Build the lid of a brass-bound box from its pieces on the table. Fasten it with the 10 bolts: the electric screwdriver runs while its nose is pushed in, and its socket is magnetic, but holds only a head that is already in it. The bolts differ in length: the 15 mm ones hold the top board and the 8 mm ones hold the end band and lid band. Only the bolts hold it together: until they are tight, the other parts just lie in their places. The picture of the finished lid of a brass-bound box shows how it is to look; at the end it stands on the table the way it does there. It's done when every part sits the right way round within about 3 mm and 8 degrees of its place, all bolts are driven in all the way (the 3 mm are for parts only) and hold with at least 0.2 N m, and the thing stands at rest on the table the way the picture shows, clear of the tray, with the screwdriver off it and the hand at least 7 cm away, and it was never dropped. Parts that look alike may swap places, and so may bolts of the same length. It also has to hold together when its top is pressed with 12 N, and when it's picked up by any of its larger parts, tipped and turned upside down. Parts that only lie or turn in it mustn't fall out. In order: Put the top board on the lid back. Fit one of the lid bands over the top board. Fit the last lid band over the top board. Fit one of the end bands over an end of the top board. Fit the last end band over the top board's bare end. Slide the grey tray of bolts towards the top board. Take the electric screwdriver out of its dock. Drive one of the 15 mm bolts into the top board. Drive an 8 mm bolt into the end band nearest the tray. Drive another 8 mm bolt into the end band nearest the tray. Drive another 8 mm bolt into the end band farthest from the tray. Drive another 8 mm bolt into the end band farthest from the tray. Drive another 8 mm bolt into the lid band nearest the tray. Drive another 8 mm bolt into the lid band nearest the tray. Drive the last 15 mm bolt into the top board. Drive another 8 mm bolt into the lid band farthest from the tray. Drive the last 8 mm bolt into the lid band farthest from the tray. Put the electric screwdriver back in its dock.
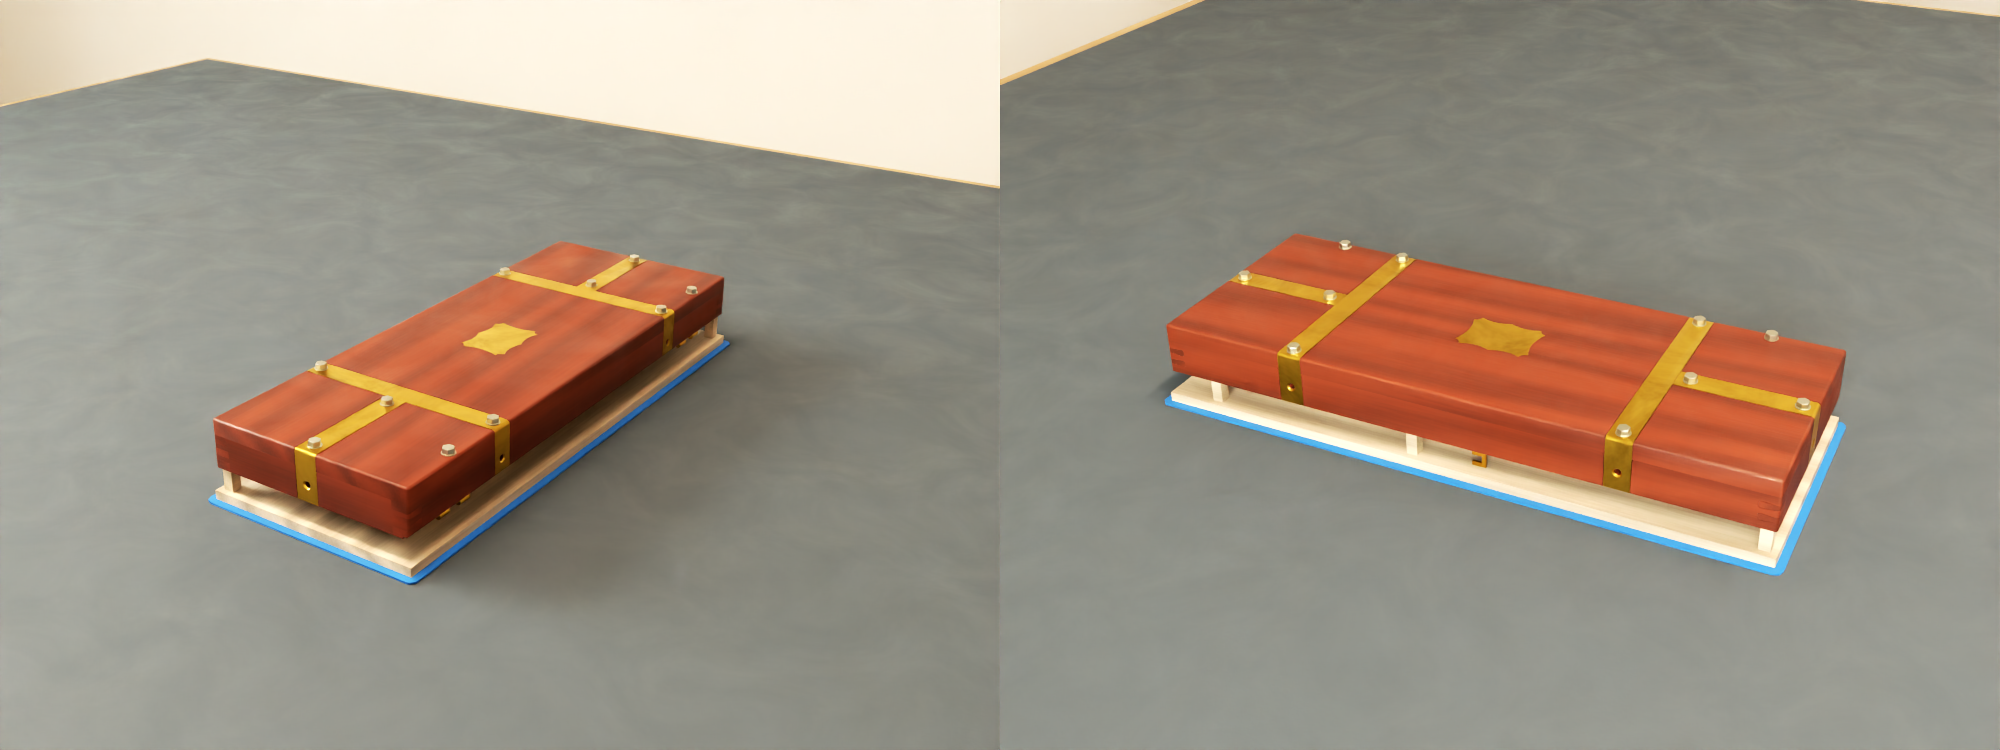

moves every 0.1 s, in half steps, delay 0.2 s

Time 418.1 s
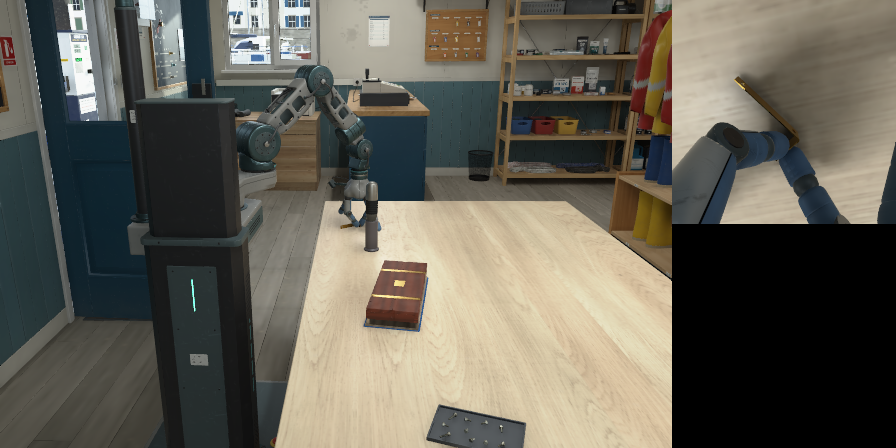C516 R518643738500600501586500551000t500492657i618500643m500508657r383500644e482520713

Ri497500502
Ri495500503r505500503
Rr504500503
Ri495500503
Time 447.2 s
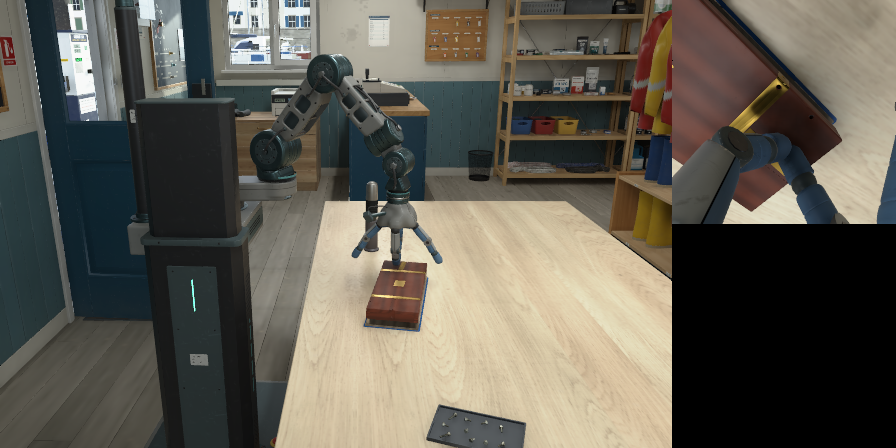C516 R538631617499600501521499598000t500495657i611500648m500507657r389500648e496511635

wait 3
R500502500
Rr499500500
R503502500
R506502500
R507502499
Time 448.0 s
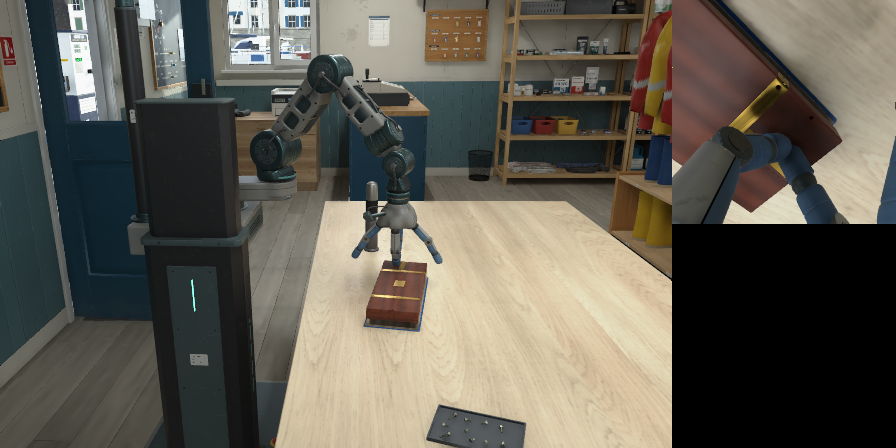C516 R539631617499600501521499598000t500495657i611500648m500507657r388500647e496511635

R508502500
R509502497m500496498
R509502497
R510504499
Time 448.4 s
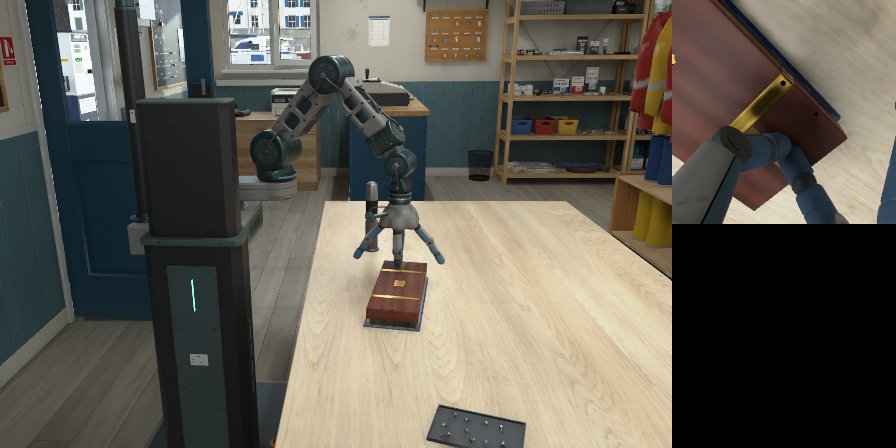C516 R540632616499600501521499598000t500494657i611500648m500506657r388500648e497512635

R510504499
hold
R504502499
hold
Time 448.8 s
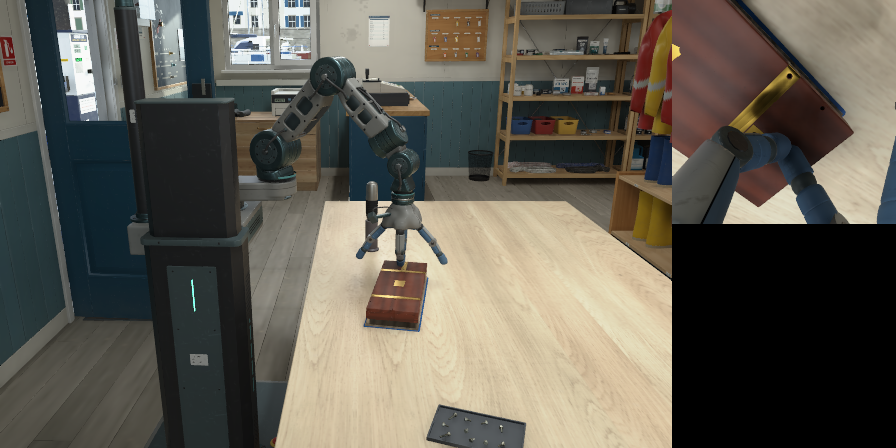C516 R542632616499600501521499598000t500494657i611500648m500506657r388500648e498513635

hold
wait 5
R501496501t500504498i499500501m500495497r502500501
R503488509i498500502r503500502
R508488526i497500502r503500502
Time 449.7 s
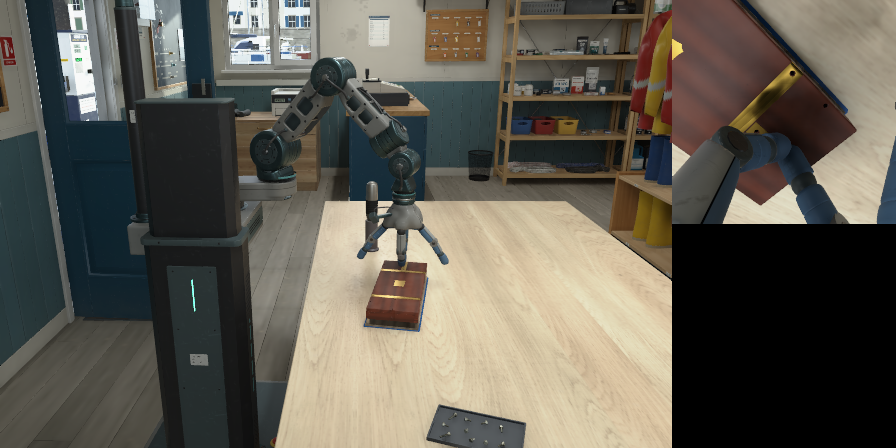C516 R542631616499600501521499598000t500494657i611500648m500506657r389500648e498513635

R515494546i497500502r503500502
R519498556
R519500556i498500501
R513510543r501500501
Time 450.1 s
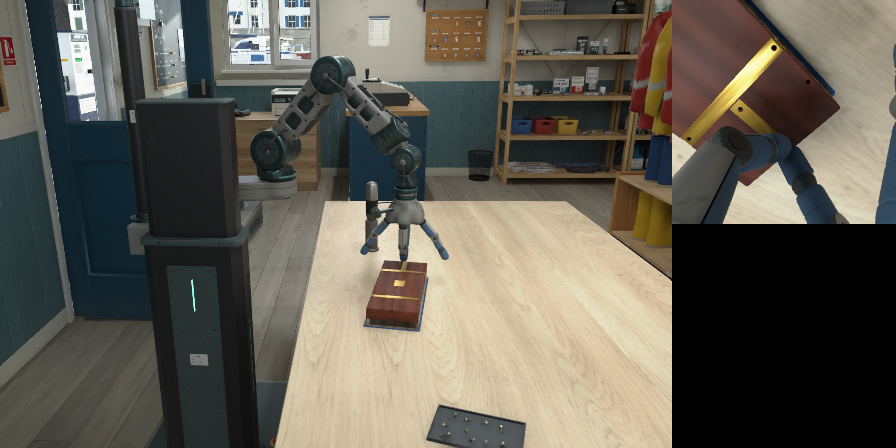C516 R545630624499600501521499598000t500495657i608500650m500506657r392500650e498512640

R508524526
R504528510
R500522500
R500512494
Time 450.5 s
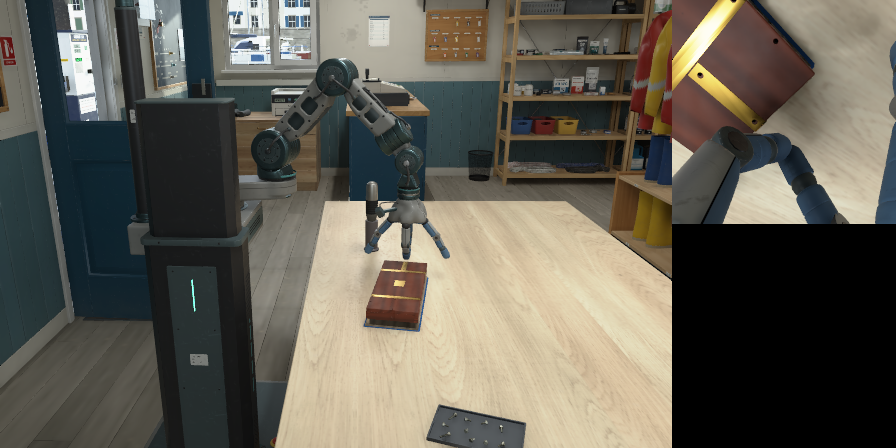C516 R547634631499600501521499598000t500495657i607500651m500507657r393500651e501515643

R497506491
R497502491
R496500490
hold
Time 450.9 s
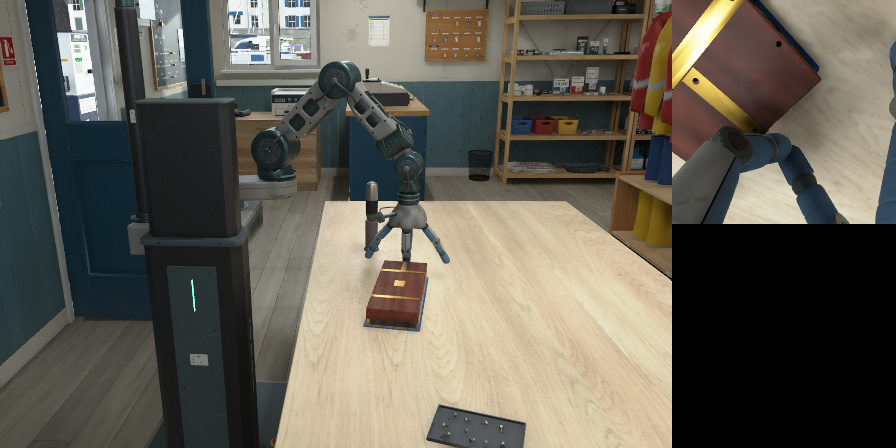C516 R547636629499600501521499598000t500495657i607500651m500506657r393500651e502516642

hold
R499500499
hold
Rm500494497
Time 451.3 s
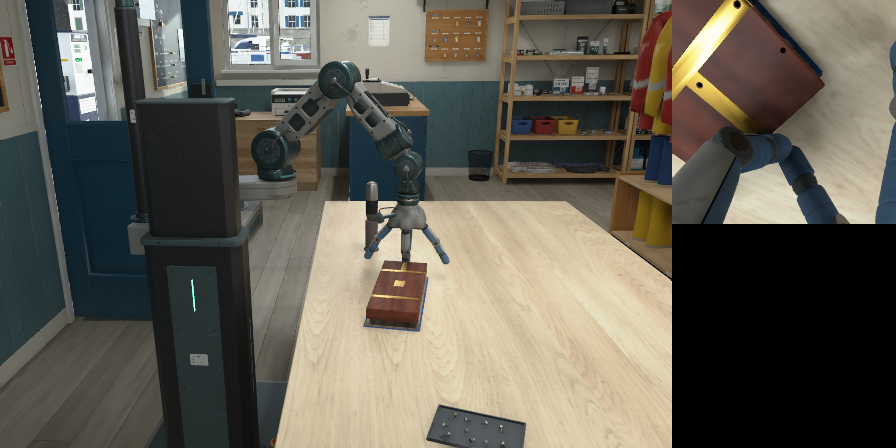C516 R546635628499600501521499598000t500495657i607500651m500507657r393500651e502515642

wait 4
R500500503
R503502509
R502496511
R501482510
R500466503
R499452496
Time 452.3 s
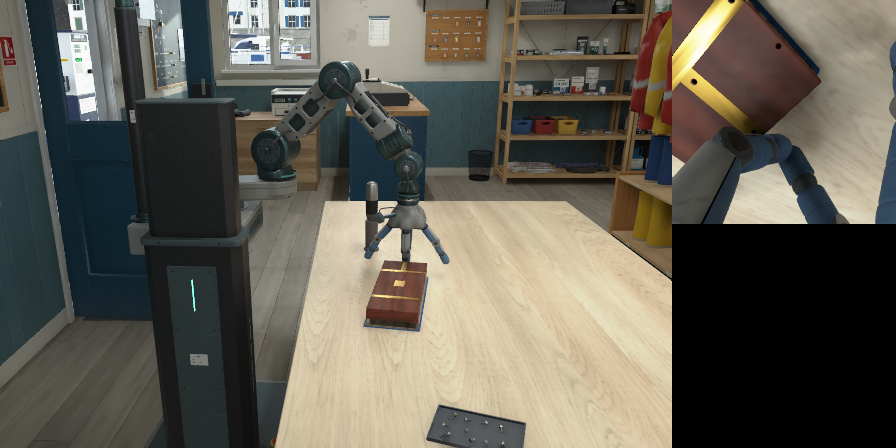C516 R547635630499600501521499598000t500495657i607500651m500507657r393500651e501515643

R500452494
R499460496
R499474499
hold
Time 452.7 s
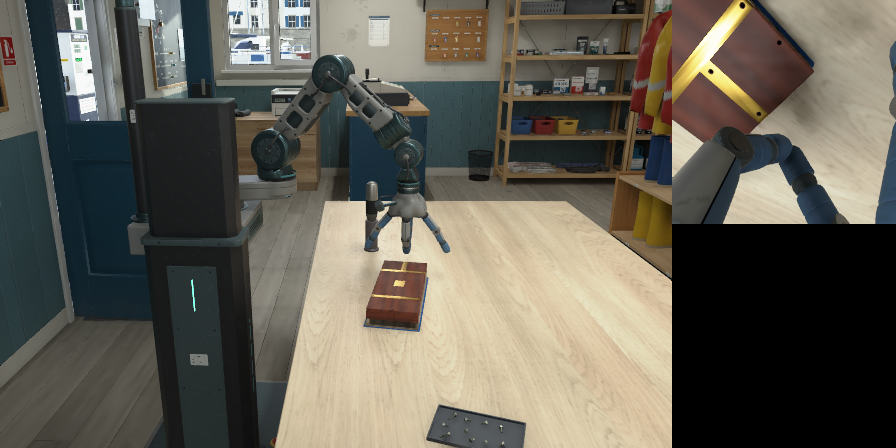C516 R547626629500600501521499598000t500495657i607500651m500507657r393500651e496510644

R500498500
hold
hold
hold
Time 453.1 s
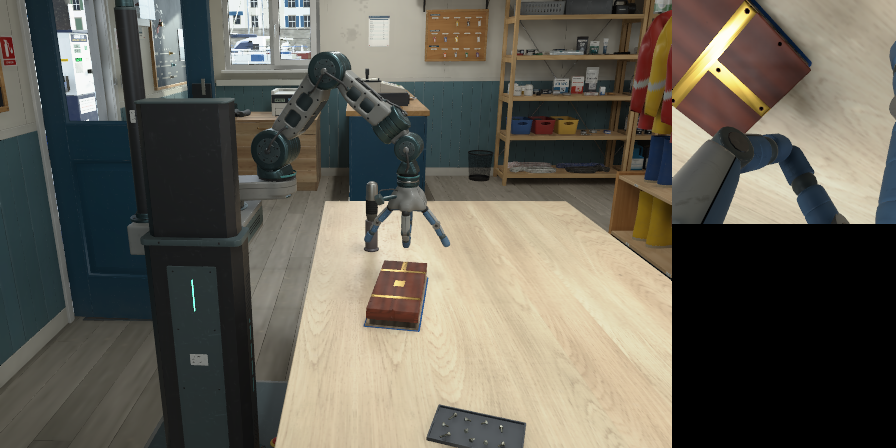C516 R546623629500600501521499598000t500495657i607500651m500507657r393500651e495510644

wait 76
R500494500
R500484500
R499482501
R499488501
R500496500
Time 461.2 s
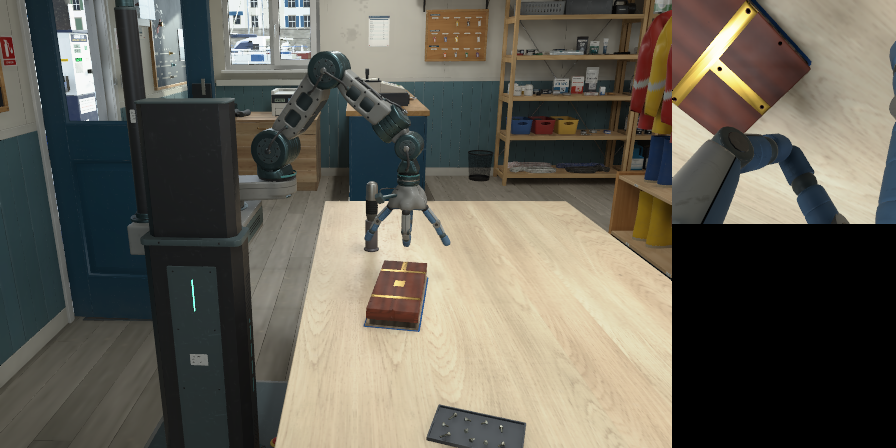C516 R546621629499600501521499598000t500495657i607500651m500507657r393500651e494509645

hold
hold
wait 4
B498500500
B493500500
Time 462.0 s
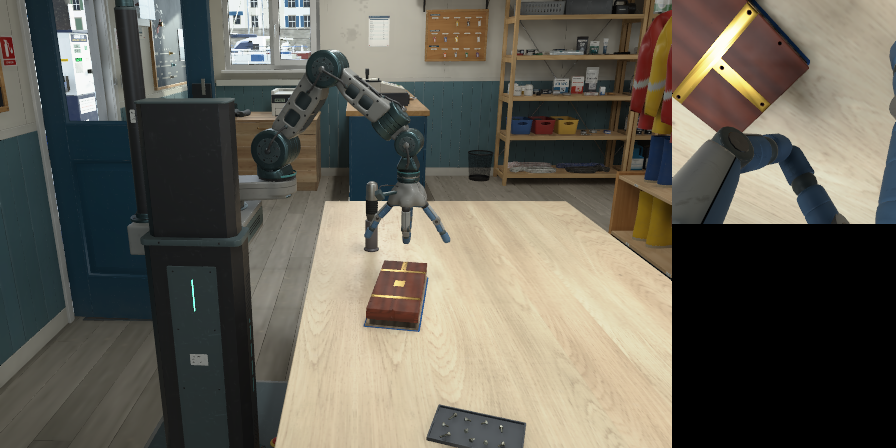C516 R546620629499600501521499598000t500495657i607500651m500507657r393500651e494508645

B486500500
B479500500
B472500500
B465500500
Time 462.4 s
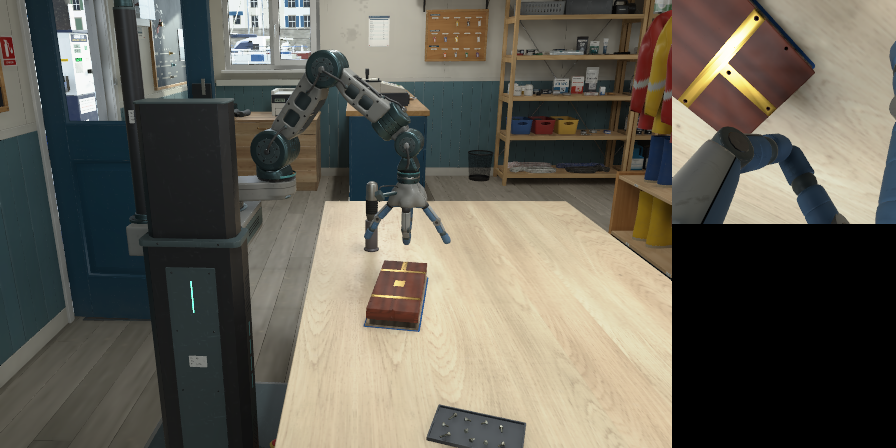C516 R546620625499600501521499598000t500495657i607500651m500507657r393500651e493508639

B458500500
B453500500
B448500500
B443500501
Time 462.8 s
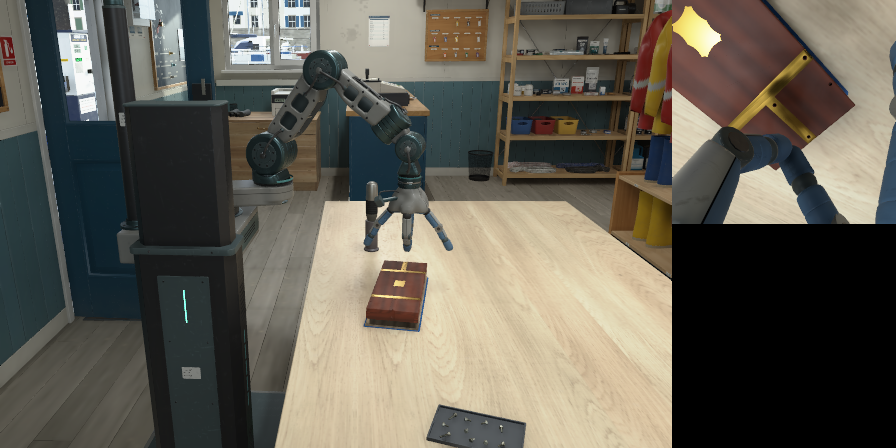C516 R545620609499600501521499598000t500495657i607500651m500507657r393500651e492508621

B438500501
R500500500 B435500501
R500500500 B433500500
B431500500
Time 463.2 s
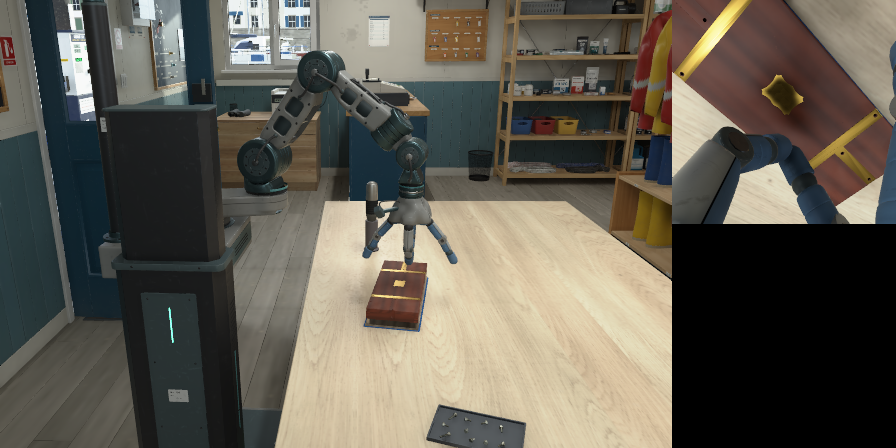C516 R543620583499600501521499598000t500495657i607500651m500507657r393500651e490508594

B430500500
B429500501
B430500501
B431500501
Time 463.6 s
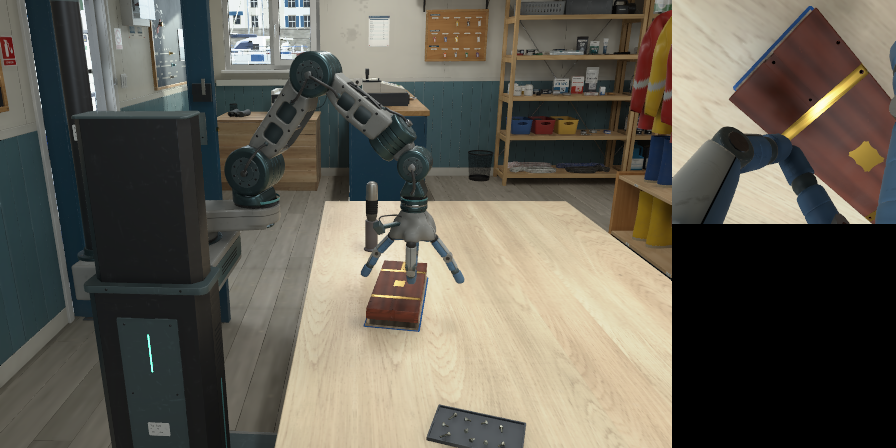C516 R541620552499600501521499598000t500495657i607500651m500507657r393500651e488508563

B433500500
B436500500
B440500500
B444500501
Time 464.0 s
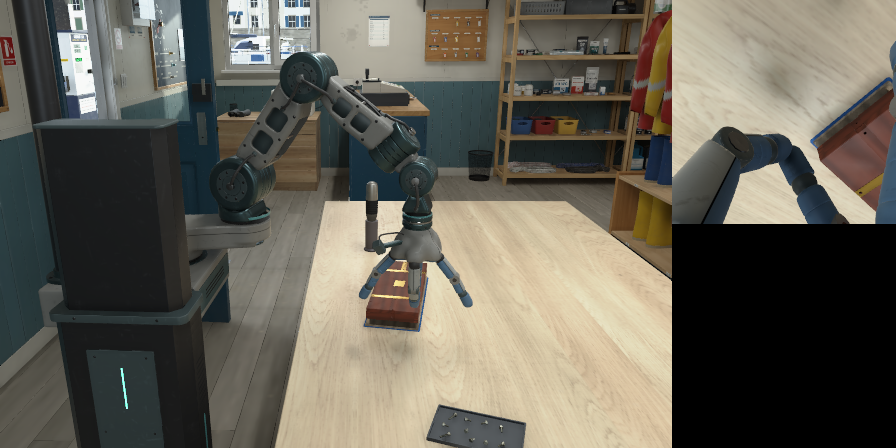C516 R538620522499600501520499598000t500495657i607500651m500507657r393500651e486508534

B449500501
B454500500
B460500500
B467500500
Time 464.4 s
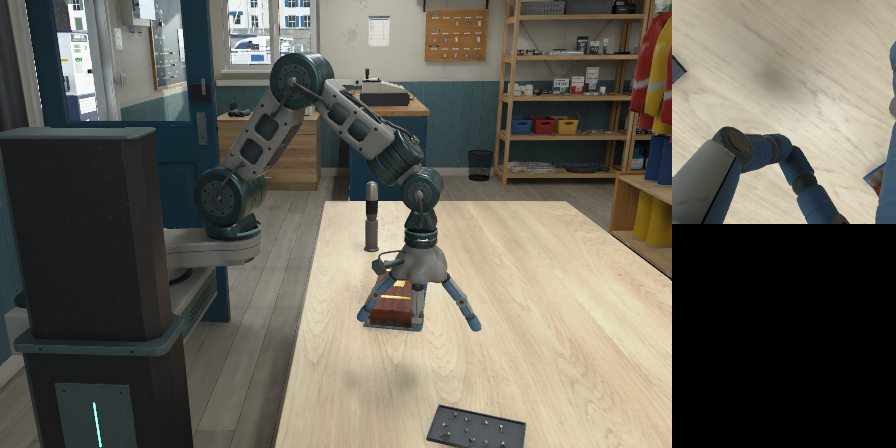C516 R537620498499600501520499598000t500495657i607500651m500507657r393500651e484508511

B473500500
B480500500
B488500500
B495500500
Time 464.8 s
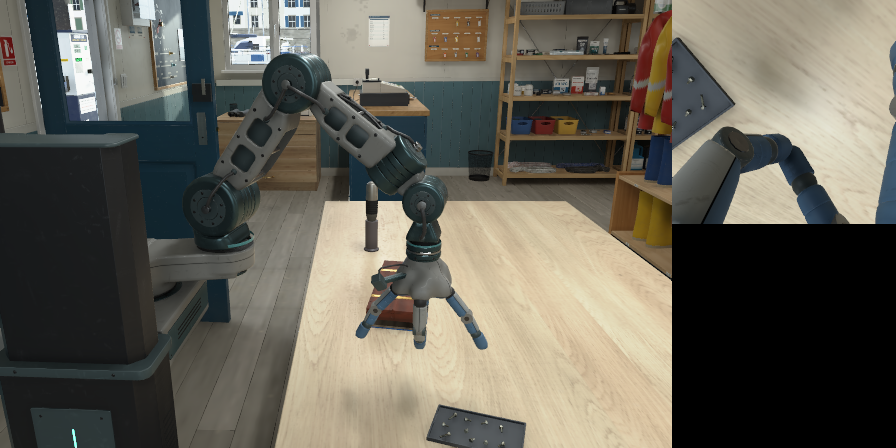C516 R536620484499600501520499598000t500495657i607500651m500507657r393500651e483508498

hold
hold
hold
hold
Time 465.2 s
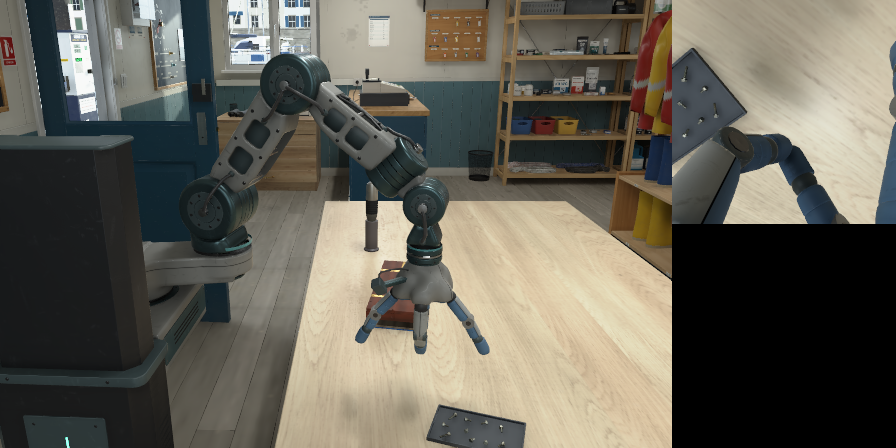C516 R536620482499600501520499598000t500495657i607500651m500507657r393500651e483508497

hold
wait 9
R496500493t500502499i501500499m500495497r499500499
R488500476500502500500t500497500i508500495m500500499r493500495
R479502454500506500500t500491501i512500492m500507500r486500490
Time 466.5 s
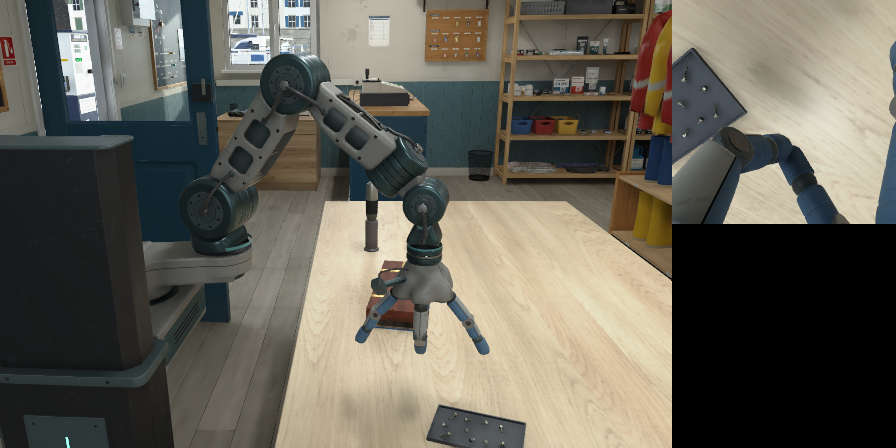C516 R535620482499600501520499598000t500495657i607500651m500507657r393500651e483508497

R467506432500510500500t500489501i512500491m500509501r485500488
R459506418500510500500i511500491m500508501
R457506409500512500500
R457506409500512500500t500499500
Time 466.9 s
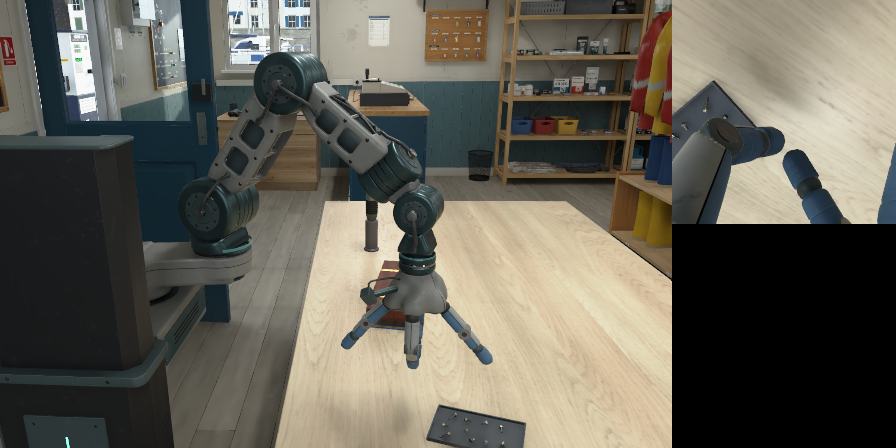C516 R529621469500600501526499597011t500484658i620500641m500515658r378500640e481508490

R458506408500512500500
R458504408500512500500
R457506406499512501500
R457506409499510501500
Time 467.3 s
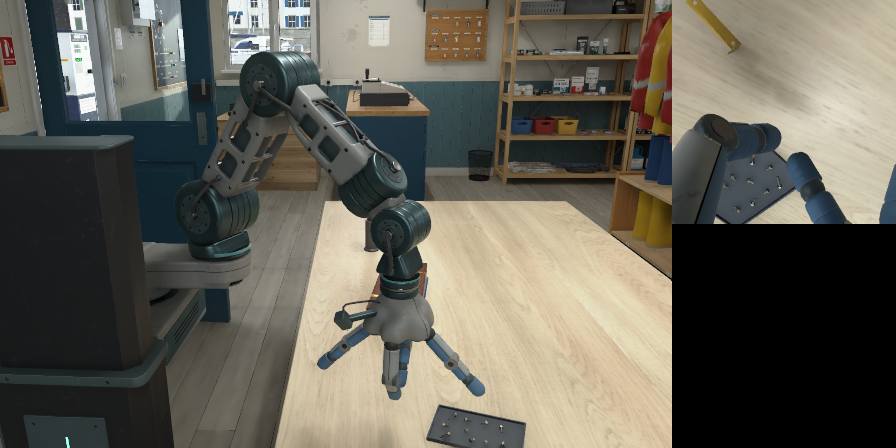C516 R520623449500600501534499594014t500483658i624500638m500516658r376500638e477508478

R458506414500510500500
R466508428500510500500
R479514454
R491514478
